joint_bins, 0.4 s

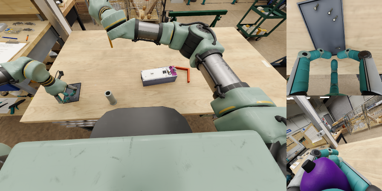R joints 88 3 -81 91 22 -68 -108, 657 189 396, 87 50 0, 23 -40 -89, 12, tips 0 4 135, -14 -8 57, 19 -12 85. L joints 103 74 -124 109 -117 81 -50, 399 443 36, 0 0 -100, 49 -87 0, 17, tips 0 17 132, 14 -8 132, -14 -8 133. Torso joints 304. Base. Camera 92 0 561, 49 -3 -87, -5 -100 0

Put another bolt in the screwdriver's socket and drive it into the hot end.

128 128 128 128 128 128 128 0 128 128 128 128 128 128 128 128 128 131 125 123 126 131 125 16 30 128 128 128 128 128 128 128 128 128 128 128 128 128
